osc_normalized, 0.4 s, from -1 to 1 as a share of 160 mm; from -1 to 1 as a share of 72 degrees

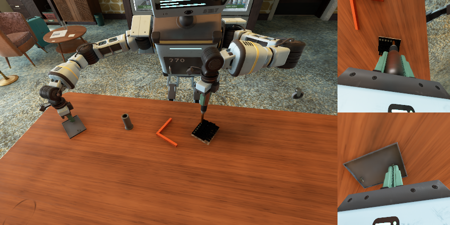R 465 -658 16, 0 0 -100, -76 -65 0, 3. L 453 103 199, 0 0 -100, -79 61 0, 34. Base. Camera 997 17 717, -66 -11 -74, -10 99 -5

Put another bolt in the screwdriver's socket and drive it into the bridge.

[0.001, 0.000, 0.031, 0.000, 0.000, 0.000, 1.00, 0.000, -0.001, -0.013, 0.000, 0.000, 0.000, 1.00, 0.000, 0.000, 0.000]
